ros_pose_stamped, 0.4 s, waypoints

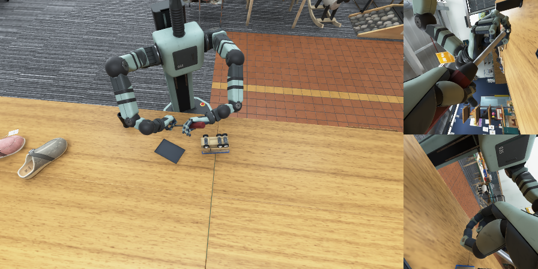R 449 -208 104, 14 35 -92, -71 69 15, 0, tips 15 34 90, 16 44 91, 5 36 58, -8 35 51. L 568 -159 182, 49 -74 -46, 53 68 -51, 0, tips 15 -54 98, 18 -64 105, 4 -33 102, -10 -49 102. Base. Camera 1013 -270 983, -45 18 -87, 40 92 -1
right_pose: {position: {x: 0.4491, y: -0.2077, z: 0.1036}, orientation: {x: -0.369, y: 0.909, z: 0.139, w: 0.136}}
right_gripper: {position: 0.0000}
right_thumb: {thumb_x: 0.0145, thumb_y: 0.0337, thumb_z: 0.0904}
right_index: {index_x: 0.0160, index_y: 0.0444, index_z: 0.0914}
right_middle: {middle_x: 0.0049, middle_y: 0.0364, middle_z: 0.0581}
right_ring: {ring_x: -0.0085, ring_y: 0.0347, ring_z: 0.0514}
left_pose: {position: {x: 0.5677, y: -0.1592, z: 0.1823}, orientation: {x: 0.156, y: 0.841, z: -0.370, w: 0.363}}
left_gripper: {position: 0.0000}
left_thumb: {thumb_x: 0.0154, thumb_y: -0.0540, thumb_z: 0.0982}
left_index: {index_x: 0.0177, index_y: -0.0643, index_z: 0.1052}
left_middle: {middle_x: 0.0040, middle_y: -0.0332, middle_z: 0.1018}
left_ring: {ring_x: -0.0102, ring_y: -0.0492, ring_z: 0.1021}
base: {forward: 0.0000, left: 0.0000, turn_left: 0.000}

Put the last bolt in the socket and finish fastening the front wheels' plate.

right_pose: {position: {x: 0.4490, y: -0.2084, z: 0.1040}, orientation: {x: -0.381, y: 0.901, z: 0.163, w: 0.131}}
right_thumb: {thumb_x: 0.0147, thumb_y: 0.0356, thumb_z: 0.0896}
right_index: {index_x: 0.0167, index_y: 0.0426, index_z: 0.0897}
right_middle: {middle_x: 0.0048, middle_y: 0.0363, middle_z: 0.0587}
right_ring: {ring_x: -0.0085, ring_y: 0.0342, ring_z: 0.0517}
left_pose: {position: {x: 0.5678, y: -0.1590, z: 0.1826}, orientation: {x: 0.156, y: 0.842, z: -0.370, w: 0.361}}
left_thumb: {thumb_x: 0.0164, thumb_y: -0.0760, thumb_z: 0.0832}
left_index: {index_x: 0.0178, index_y: -0.0570, index_z: 0.1043}
left_middle: {middle_x: 0.0050, middle_y: -0.0261, middle_z: 0.0977}
left_ring: {ring_x: -0.0102, ring_y: -0.0499, ring_z: 0.1022}
base: {forward: -0.0002, left: 0.0000, turn_left: 0.000}
